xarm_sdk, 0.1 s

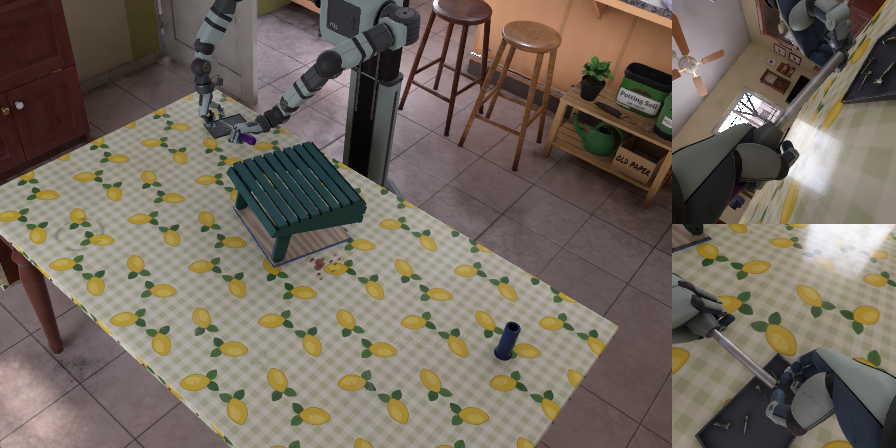R 524 -213 38, -46 47 -76, 84 -5 -54, 3, tips 14 28 91, 15 51 92, 6 36 62, -8 34 55. L 581 -83 27, 60 -7 -80, -73 36 -58, 0, tips 29 -52 87, 16 -30 59, 4 -29 59, -8 -26 55. Base. Camera 1823 1338 1449, -58 -44 -69, -65 75 7
right.set_servo_cartesian([524.4, -213.0, 38.2, -144.3, -21.5, 71.5])
right.set_gripper_position(32)
right.move_thumb(14.4, 28.0, 90.6)
right.move_index(15.3, 50.9, 91.7)
right.move_middle(5.5, 36.4, 61.8)
right.move_ring(-8.3, 34.2, 55.1)
left.set_servo_cartesian([581.5, -83.1, 27.4, -144.1, 9.4, -109.7])
left.set_gripper_position(0)
left.move_thumb(29.4, -52.3, 86.8)
left.move_index(16.5, -29.8, 59.1)
left.move_middle(4.1, -29.0, 58.6)
left.move_ring(-7.6, -26.1, 54.7)
base.move(0.0, 0.0, 0.0)

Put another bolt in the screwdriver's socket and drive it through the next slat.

right.set_servo_cartesian([524.3, -212.8, 38.2, -144.3, -21.5, 71.5])
right.set_gripper_position(30)
right.move_thumb(14.5, 27.9, 90.6)
right.move_index(15.3, 50.9, 91.6)
right.move_middle(5.5, 36.4, 62.0)
right.move_ring(-8.3, 34.2, 55.2)
left.set_servo_cartesian([585.6, -64.3, 32.6, -144.4, 9.9, -109.5])
left.move_thumb(28.5, -53.9, 86.0)
left.move_index(17.8, -38.7, 47.1)
left.move_middle(3.9, -38.0, 49.5)
left.move_ring(-8.4, -35.4, 43.5)
base.move(0.1, 0.1, 0.0)
